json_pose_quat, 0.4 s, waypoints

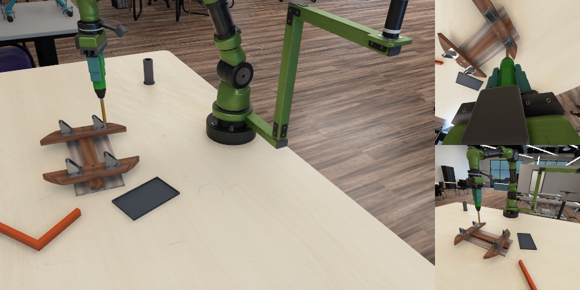R 386 -125 224, 0 1 -100, -49 -87 -1, 33. Camera 602 977 674, -42 -74 -54, -88 47 3
{"arm": {"position": [0.386, -0.125, 0.224], "rotation": [0.007, -0.967, 0.256, 0.003], "gripper": 0.033}}

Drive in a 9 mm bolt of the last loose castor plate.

{"arm": {"position": [0.386, -0.127, 0.219], "rotation": [0.004, -0.967, 0.256, 0.002], "gripper": 0.000}}
